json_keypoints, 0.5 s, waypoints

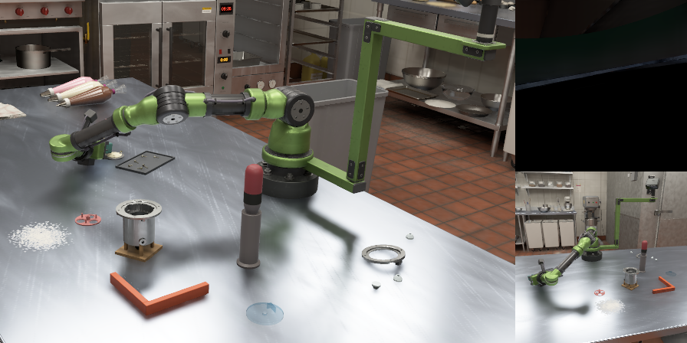R 317 -408 27, -76 -58 -30, 61 -79 0, 11. Camera 1037 1230 657, -57 -74 -36, -81 59 6
{"arm": {"points": [407.6, -338.3, 62.4, 307.3, -396.0, 27.0, 326.3, -420.7, 27.0]}}

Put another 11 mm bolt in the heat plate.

{"arm": {"points": [397.8, -331.8, 99.4, 303.7, -394.2, 56.0, 324.3, -417.5, 55.8]}}
